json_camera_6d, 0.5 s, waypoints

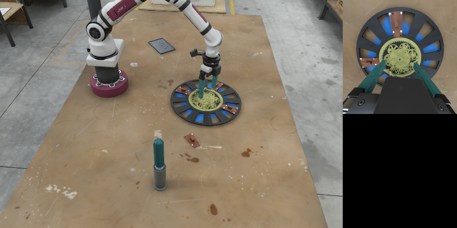R 153 -101 1179, -1 72 69, -67 51 -54, 80. Camera 1563, 0 -72 -69
{"arm": {"position": [0.153, -0.101, 1.179], "rotation": [0.739, 0.470, -0.482, -0.673, 0.508, -0.538], "gripper": 0.080}}

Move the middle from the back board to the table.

{"arm": {"position": [0.154, -0.074, 1.204], "rotation": [0.739, 0.463, -0.489, -0.673, 0.506, -0.539], "gripper": 0.040}}
